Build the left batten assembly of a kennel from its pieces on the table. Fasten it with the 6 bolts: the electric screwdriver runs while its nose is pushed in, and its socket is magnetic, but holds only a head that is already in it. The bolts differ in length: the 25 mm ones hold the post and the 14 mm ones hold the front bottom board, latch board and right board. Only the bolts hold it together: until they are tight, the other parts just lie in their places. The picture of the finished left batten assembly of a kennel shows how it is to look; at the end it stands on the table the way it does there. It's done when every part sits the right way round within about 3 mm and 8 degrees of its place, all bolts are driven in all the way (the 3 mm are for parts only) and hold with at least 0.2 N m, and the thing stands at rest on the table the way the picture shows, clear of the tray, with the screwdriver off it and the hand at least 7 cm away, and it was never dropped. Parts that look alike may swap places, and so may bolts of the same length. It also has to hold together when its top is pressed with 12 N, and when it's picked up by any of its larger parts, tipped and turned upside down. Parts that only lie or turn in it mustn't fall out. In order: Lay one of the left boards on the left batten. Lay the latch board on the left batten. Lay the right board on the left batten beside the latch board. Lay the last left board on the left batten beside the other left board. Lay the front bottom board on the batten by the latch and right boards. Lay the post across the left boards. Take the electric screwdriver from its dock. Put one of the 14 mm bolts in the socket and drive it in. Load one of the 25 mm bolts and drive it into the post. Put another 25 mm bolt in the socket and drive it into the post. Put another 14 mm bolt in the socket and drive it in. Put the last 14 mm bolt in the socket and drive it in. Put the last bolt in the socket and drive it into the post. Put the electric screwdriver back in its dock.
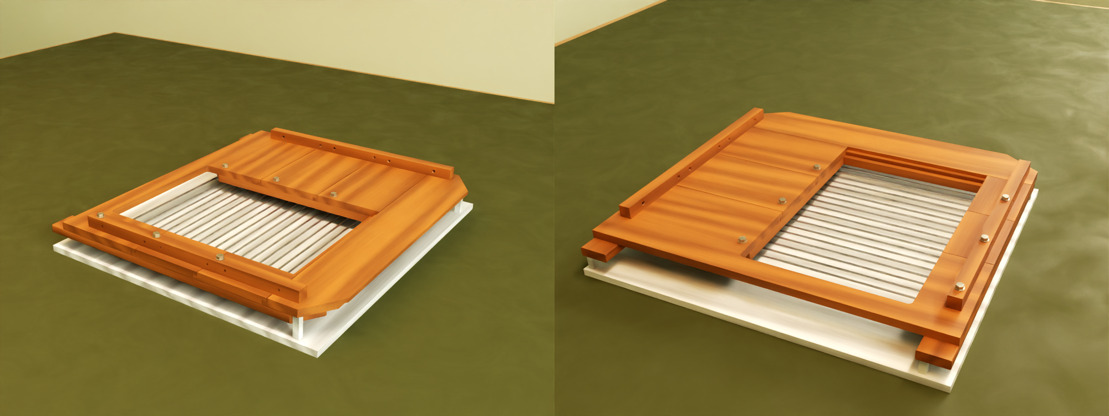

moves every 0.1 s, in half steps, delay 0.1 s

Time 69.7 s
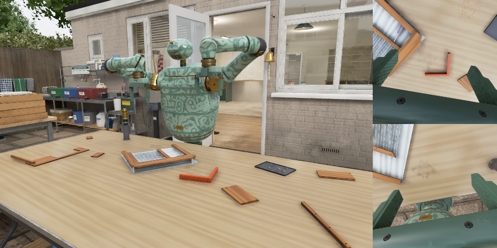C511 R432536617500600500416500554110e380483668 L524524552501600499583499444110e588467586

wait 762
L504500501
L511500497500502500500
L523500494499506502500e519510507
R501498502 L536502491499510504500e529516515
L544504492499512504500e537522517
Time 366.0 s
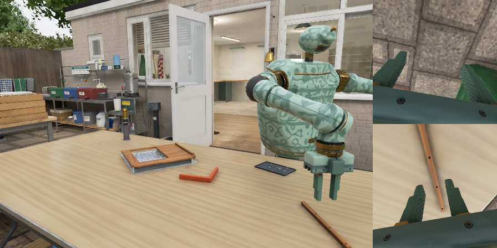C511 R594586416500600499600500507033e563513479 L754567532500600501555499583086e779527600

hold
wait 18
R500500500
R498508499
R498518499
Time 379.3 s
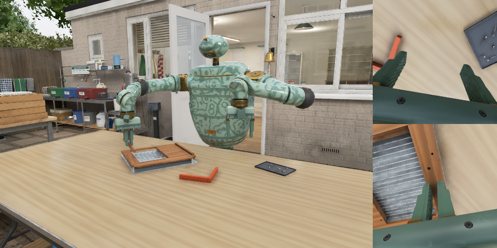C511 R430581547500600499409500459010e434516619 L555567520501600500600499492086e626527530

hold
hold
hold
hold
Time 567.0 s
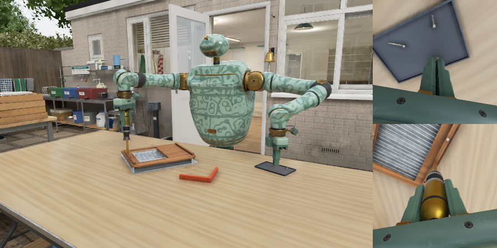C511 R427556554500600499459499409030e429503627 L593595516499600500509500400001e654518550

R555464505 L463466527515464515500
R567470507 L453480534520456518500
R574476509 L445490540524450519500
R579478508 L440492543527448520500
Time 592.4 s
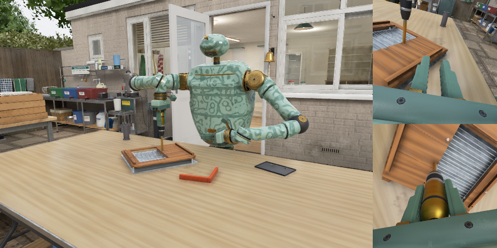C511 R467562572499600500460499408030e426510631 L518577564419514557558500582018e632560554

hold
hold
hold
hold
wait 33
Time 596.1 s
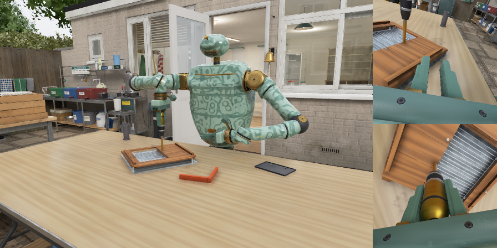C511 R467562572499600500460499408030e426510631 L518577564419514557558500582018e632560554

hold
hold
hold
hold
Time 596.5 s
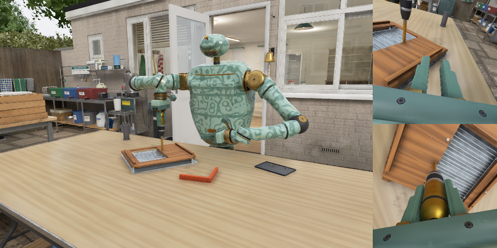C511 R467562572499600500460499408030e426510631 L518577564419514557558500582018e632560554

hold
hold
hold
hold
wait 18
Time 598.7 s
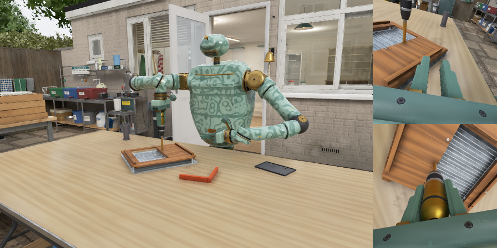C511 R467562572499600500460499408030e426510631 L518577564419514557558500582018e632560554

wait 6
L500498500498500499500
L505494497493502502500
L512488495484504506500
L519482493472506511500
L524474490461508514500
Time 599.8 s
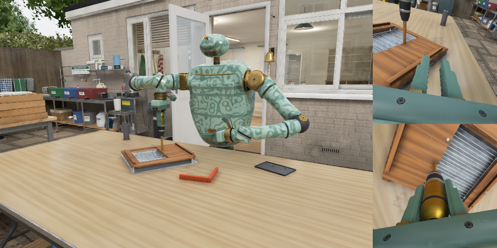C511 R467562572499600500460499408030e426510631 L519575564420517557559508580018e634558553

L529468485451510519500
L534464483444514521503
L537462481442516521500
L537460481440518520495
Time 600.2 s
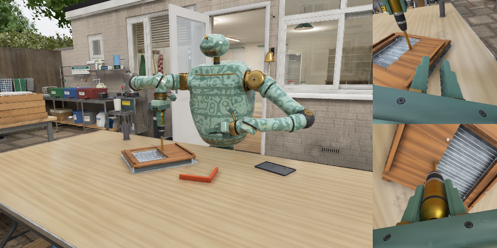C511 R467562572499600500460499408030e426510631 L526568560421527556561544566021e640550551

R500510500 L537464481442520521500
L536466483445524520500
L536468483445526520500
R499508502 L536468483445526520500
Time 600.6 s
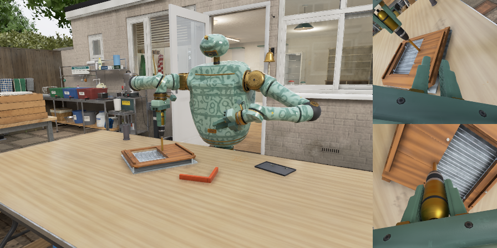C511 R467562572499600500460499408030e426510631 L534560557425539553560574531016e645542550

L534470483445528520500
L534472483445530518500e516472501
L536474483447530518503
L536476483448532516500
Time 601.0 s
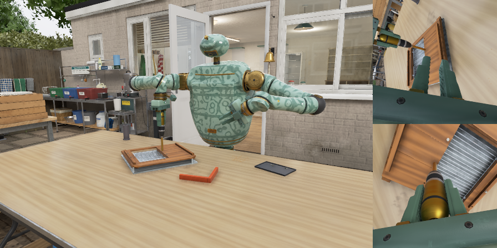C511 R467562572499600500460499408030e426510631 L541553553429551549551585486017e649535550

L536478483448534516495
L536480483450536515500e509484505
L536484483450538515500
L537488481450538515500
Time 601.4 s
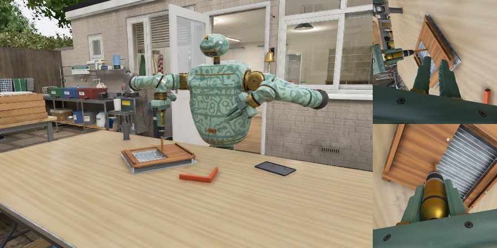C511 R467562572499600500460499408030e426510632 L549549550435561545532576444014e652531551

L537492481452540513500
L537494481453542512500
L538496482455544510503e499514504
L538500484455544510500
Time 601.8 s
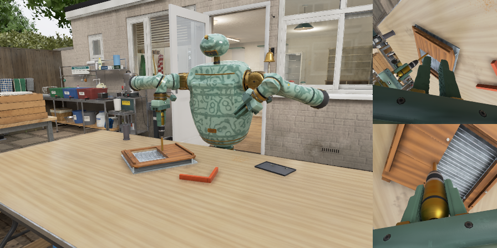C511 R467562572499600500460499408030e426510631 L557547547441570540504552415014e653532553

L538504482455546510497
L538506482458548509495
L537508481459550507500
L537512481460550507500
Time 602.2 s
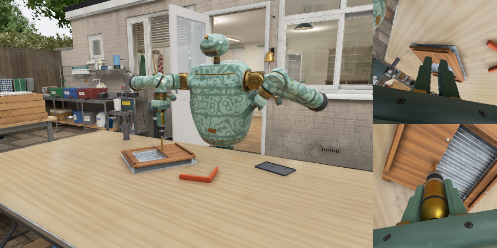C511 R467562572499600500460499408030e426510631 L566548543449578535471522407012e652534554

L537514481461550505500
L539518480463552506500
L537520479463554504503e494526507
L537524481466554503500e500518508
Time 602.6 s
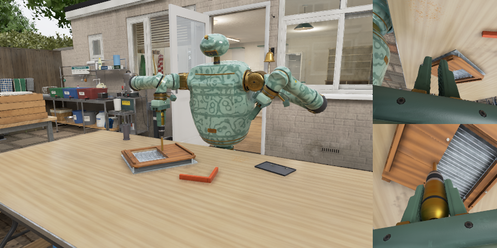C511 R467562572499600500460499408030e426510631 L574551539457585530437495422013e652539556

L537526481466554503495e509502511
L537530481466556501500e515494515
L537530479469556499500e515492515
L537532479471558500500e515492515
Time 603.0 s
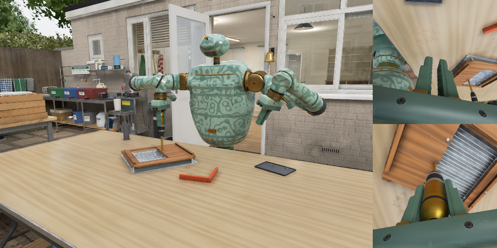C511 R467562572499600500460499408030e426510632 L582557535466591523413478456010e654539558

L539536480471558498500e514498516
R500510500 L539536480471560498500e511504520
L538536482474560497500e507512521
R499508502 L538540484476560495503e505514520
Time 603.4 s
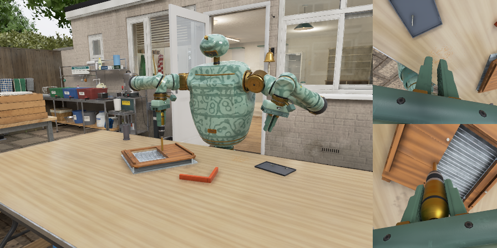C511 R467562572499600500460500408030e426510631 L591565530475595517403474502010e656540562

L538542482479560494500e505516520
R500510500 L541544480479562492496e502520521
L539542480479562492500e502522521
L539542480482562491500e500522521
